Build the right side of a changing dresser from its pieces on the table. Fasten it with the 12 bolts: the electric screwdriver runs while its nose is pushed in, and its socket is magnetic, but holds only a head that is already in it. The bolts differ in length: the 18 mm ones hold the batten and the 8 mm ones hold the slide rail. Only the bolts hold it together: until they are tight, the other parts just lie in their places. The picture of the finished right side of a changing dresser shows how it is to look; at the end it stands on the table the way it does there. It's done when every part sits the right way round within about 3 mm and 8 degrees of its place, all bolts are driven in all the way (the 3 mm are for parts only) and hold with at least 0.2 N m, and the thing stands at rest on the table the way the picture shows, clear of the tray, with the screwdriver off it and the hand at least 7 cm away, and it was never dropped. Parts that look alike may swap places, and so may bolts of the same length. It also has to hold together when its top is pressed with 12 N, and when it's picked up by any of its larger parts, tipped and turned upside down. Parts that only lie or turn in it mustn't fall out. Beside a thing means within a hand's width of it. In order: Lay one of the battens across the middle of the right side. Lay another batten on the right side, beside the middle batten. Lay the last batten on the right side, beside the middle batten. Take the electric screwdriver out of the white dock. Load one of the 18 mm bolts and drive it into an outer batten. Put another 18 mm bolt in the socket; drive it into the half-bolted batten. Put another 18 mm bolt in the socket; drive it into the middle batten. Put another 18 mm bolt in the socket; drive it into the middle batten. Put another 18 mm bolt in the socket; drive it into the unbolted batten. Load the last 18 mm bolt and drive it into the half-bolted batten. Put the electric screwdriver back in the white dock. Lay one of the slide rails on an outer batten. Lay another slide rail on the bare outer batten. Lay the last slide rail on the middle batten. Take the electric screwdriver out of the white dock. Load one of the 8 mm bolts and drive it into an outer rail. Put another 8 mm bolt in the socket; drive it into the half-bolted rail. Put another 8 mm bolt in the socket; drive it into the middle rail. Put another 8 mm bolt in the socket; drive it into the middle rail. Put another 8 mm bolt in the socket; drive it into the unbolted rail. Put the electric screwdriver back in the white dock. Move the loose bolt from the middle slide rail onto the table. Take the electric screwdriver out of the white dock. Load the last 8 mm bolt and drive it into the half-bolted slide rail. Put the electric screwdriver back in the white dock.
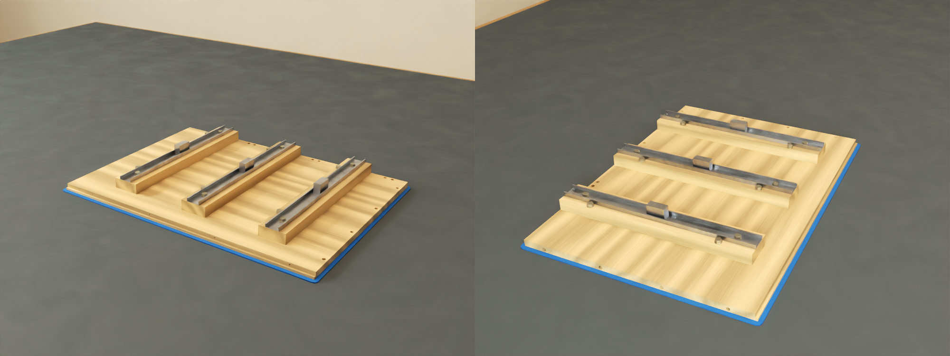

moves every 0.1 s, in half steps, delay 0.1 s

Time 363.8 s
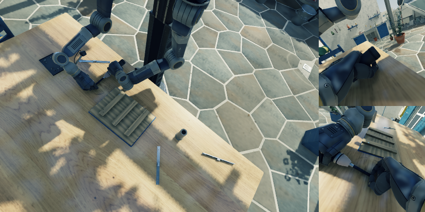C563 R437727382524595520569498428000t517539606i519552608m507545562r490543556l478542551e445668451 L466728420492586550562544435000t536437603i520465571m505466571r491471567l479472566e549671404

Ri501497498m500500503r500499502l501500502 L502496499
Rm500499504r500499503l501499503 L503496501l498488480
Rr500499502l501499502 L503496501
Rt500502499i500498499m500500499r500500499l500500499 L503496501
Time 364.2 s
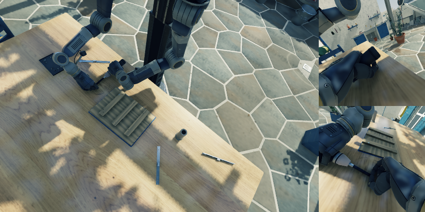C563 R438727383525595521569498428000t518539606i520552608m507544566r490542558l479541553e445668451 L466728421492586550562544435000t536437603i520465571m505466571r491471567l479472566e550671405

Rt500499500i499500500m500501497
Rt500498500i500502500 Ll499488480
Rt500496500i500503500r500501499
Rt500495500i500504500
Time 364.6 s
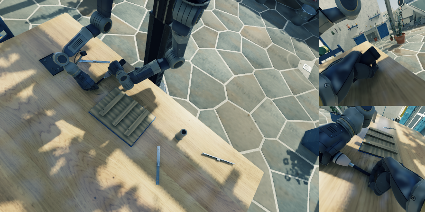C563 R438727383525595521569498428000t517538606i519553608m507545563r490542557l478541551e445668451 L467728421492586550562544435000t536437603i520465571m505466571r491471567l479472566e550671405

Ri500504500
Ri500503500
hold
Rt500500501
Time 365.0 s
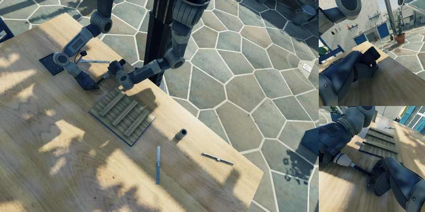C563 R438727383525595521569498428002t517534606i519558608m507545563r490543557l478541551e445668451 L466728421492586550562544435000t536437603i520465571m505466571r491471567l479472566e550671405

hold
R503498501 Lr498488488l500488479
R503496501
R503484501 L506496504
R501468502t500501500i499501500m500499504r500499502l500499502 L512492509
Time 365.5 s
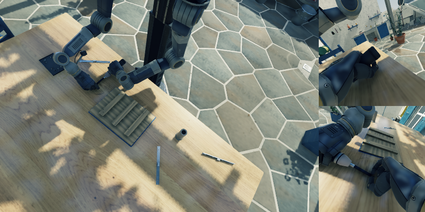C563 R438727383525595521569498428002t517534606i519558608m507545563r490543557l478541551e445668452 L467728421492586550562544435000t536437603i520465571m505466571r491471567l479472565e550671405

R501458502m500500506r500498506l500498505e494498506 L516484515
R503456501m499500506r500499505 L519476518
R503470501m499500506r500499502 L517470517
R503488501m500499504r500500502l501500502 L514468516
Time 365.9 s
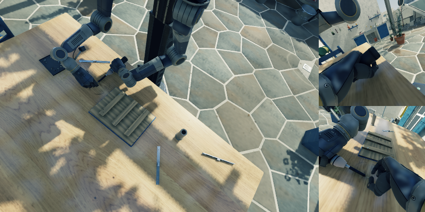C563 R438718383524595521569498428001t517535606i518559608m506544569r490541562l478539556e445668453 L470724424491586550562544435000t536437603i520465571m505466571r491471567l479472565e553670410

Rt500499500m500499504 L510476509
Rm500500502r500500502l501500502 L506488504l499488480
Rr500500502l500500502 Lm501491486
Rm500500501r500500502
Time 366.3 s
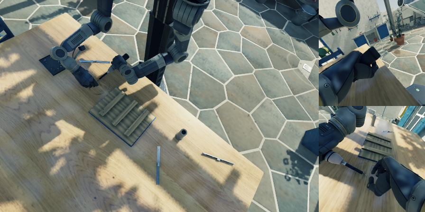C563 R438717383525595521569498428002t517535606i518559608m506543574r490541563l479539558e445668453 L472720426492586550562544435000t536437603i520465571m505466571r491471567l479472566e555669414

hold
Rr500499501l500500501
Rr500499501 L500498500
Lm500492486
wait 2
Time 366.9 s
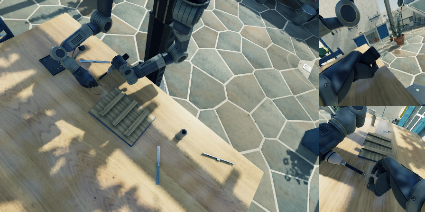C563 R438717383525595521569498428002t517534606i518559608m506543574r490540566l478539560e445668453 L471720426492586550562544435000t536437603i520465571m506466571r491471567l479472566e555669414

hold
hold
Lm499491486
Lr499488489
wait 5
Lr499488488
hold
hold
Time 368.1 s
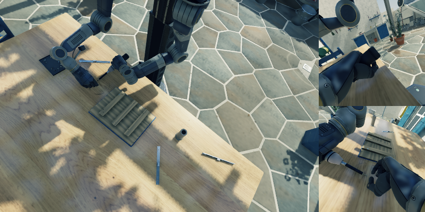C563 R438717383525595521569498428002t517534606i518559608m506543574r490540566l478539560e445668453 L471720426492586550562544435000t536437603i520464571m505466571r491471567l479472566e555669414

Lm500492486
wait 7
Lr498488488
hold
hold
hold
hold
hold
hold
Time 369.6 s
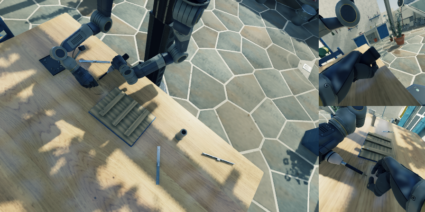C563 R438717383525595521569498428002t517534606i518559608m506543574r490540566l478539560e445668453 L471720426492586550562544435000t536437603i520465571m506466571r491471567l479472566e555669414

hold
hold
Lm501491486
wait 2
Ll498488480
hold
Lm500491486
L501488497497498499500r499488489l499488480
L498476494495494498500
L496456489490484495500
L493434479483470489500
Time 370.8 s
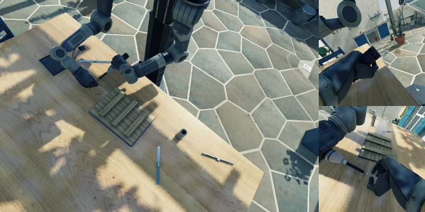C563 R438717383525595521569498428002t517534606i518559608m506543574r490540566l478539560e445668453 L471719425492586550563543436000t536437603i520465571m506466571r491471567l479472565e555669415

R499494503499500503500 L490420472476458485500m499492486e523482551
R494486506496500506500 L486414467470450481500
R490474514490500512500 L483410459467444480500
R484460521484500521500 L481410454467442480500
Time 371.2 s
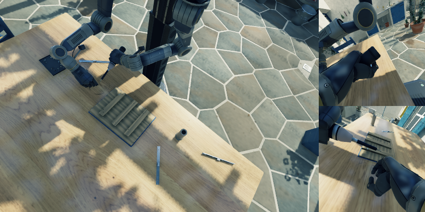C563 R437716384523595520569498428002t517534606i518559608m506543574r490540566l478539560e446668454 L468702418490594531585525453000t536437603i520464571m505466571r491470567l479472565e560666425

R482452526481500524500 L478412446474444482500e482512473
R480450526479500525500 L476414440483448487500
R482460521482500521500 L478420433501456496500i501492485l500488480
R490474514490500512500 L480424428526466508500
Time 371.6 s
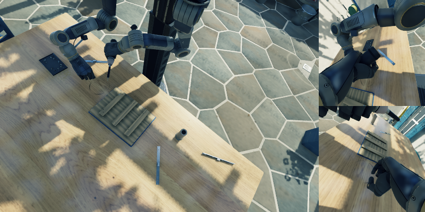C563 R433706388506600505569500428002t517534606i518559608m506543574r490540566l478539560e453670461 L464683406495599510599506490000t536437603i520464571m505466571r491470567l479472565e557668420

R496488506496500506500 L481430424545474518500
R499496503 L481438424554478525500r498488488
L480444422558480530500
L480448420560480531500m500491486
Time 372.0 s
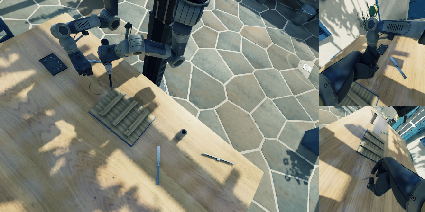C563 R430703390500600500569500427002t517534606i518559608m506543574r490540566l478539560e455671463 L458668390479591537597516516000t536437603i519464571m505466571r491471567l479472566e549671406

L480456420560480531500
R503498501 L478464421560480531500l499488480
L477478423561480533500
L478494427560478531500
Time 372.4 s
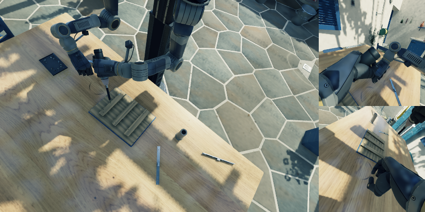C563 R430703390500600500569500427002t517534606i518559608m506543574r490540566l478539560e455671463 L452658373453557567588524541000t536437603i519464571m505466571r491471566l479472566e547671399

L481514437557480528500
L483532447553482528500
L485546459544484522500
L490554472531488514500
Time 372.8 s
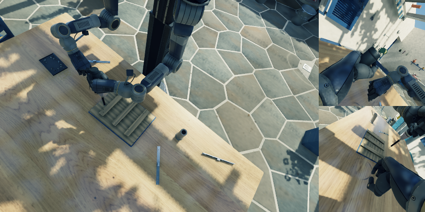C563 R431703390500600500569500427002t517534606i518559608m506543574r490540566l478539560e455671463 L447659358434510575575520563000t536437603i519464571m505466571r491471566l479472565e546671398

L495548485515492507500r499488489
L499538496505496502500m501491486
L500524500
L501514502
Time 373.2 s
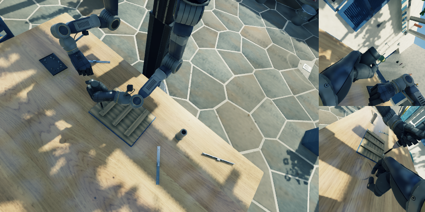C563 R431703390500600500569500427002t517534606i518559608m506543574r490540566l478539560e455671463 L445669353430493571569514571000t536437603i519464571m505466571r491471566l479472565e546671397

L501506502
hold
hold
Lm500491486
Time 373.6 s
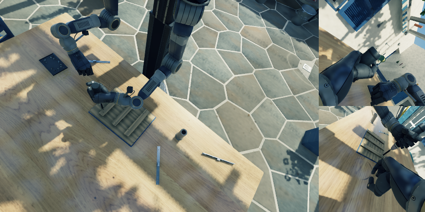C563 R431703390500600500569500427002t517534606i518559608m506543574r490540566l478539560e455671463 L445672353430493571569514571000t536437603i519464571m506466571r491471566l479472565e546671396

L501498502499500498500
hold
hold
Li502492485
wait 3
Lm499491486
hold
hold
